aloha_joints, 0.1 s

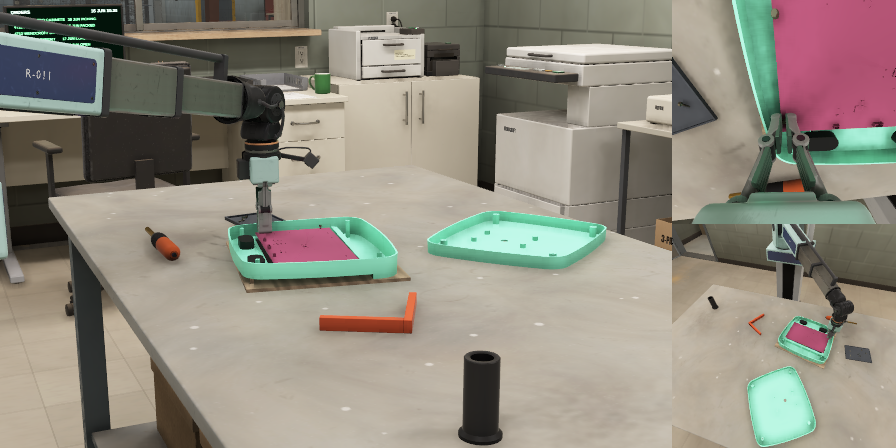R joints -37 80 159 159 -1 -80 -131, 662 454 43, 0 0 -100, -22 -98 0, 5. Torso joints 675. Base. Camera 56 -1239 473, 40 89 -23, 91 -41 -1
[-0.644, 1.397, 0.159, 0.159, -0.018, -1.396, -2.279, 0.05, 0.675, 0.000, 0.000, 0.000]

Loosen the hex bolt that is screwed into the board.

[-0.644, 1.398, 0.159, 0.159, -0.018, -1.401, -2.280, 0.00, 0.675, 0.000, 0.000, 0.000]
